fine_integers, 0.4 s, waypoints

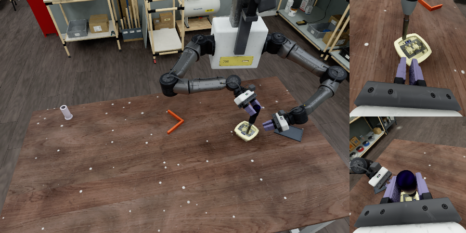R 539 2 1006, 69 58 -43, 64 -77 0, 37. L 520 105 848, 3 -87 -49, -100 -3 0, 12. Base. Camera 1287 -385 1824, -66 -1 -75, 1 100 -2
53921,203,100577,-22433,-8170,-14156,3679,52011,10464,84820,16004,-15520,9426,1173,0,0,0

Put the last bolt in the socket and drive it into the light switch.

53858,58,100133,-22420,-8171,-14174,2725,52040,10465,84839,16001,-15521,9430,1173,-17,-3,1
